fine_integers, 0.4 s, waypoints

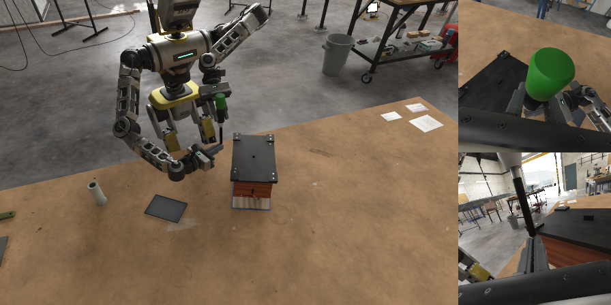R 511 -83 194, -15 99 -7, 99 15 0, 2. L 518 -77 345, 76 -22 -61, -27 -96 0, 29. Base. Camera 1192 -506 960, -58 40 -71, 57 82 0
51064,-8341,19376,-11493,-13292,-10635,183,51771,-7701,34507,26847,-3741,13263,2899,0,0,0

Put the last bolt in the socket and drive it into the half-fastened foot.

51044,-8336,19712,-11425,-13228,-10662,328,51758,-7712,33751,26877,-3771,13257,16,-3,-18,-4
